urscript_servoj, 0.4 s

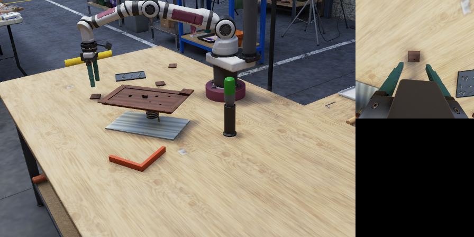R joints 37 67 41 -25 85 -25, 453 -337 77, 0 0 -100, -60 -80 0, 62. Camera 957 1205 667, -45 -77 -45, -84 53 -6
servoj([0.6408, 1.1731, 0.7125, -0.4320, 1.4894, -0.4340])
rq_move(58)

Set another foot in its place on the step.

servoj([0.6351, 1.3186, 0.5822, -0.4264, 1.4744, -0.4814])
rq_move(83)
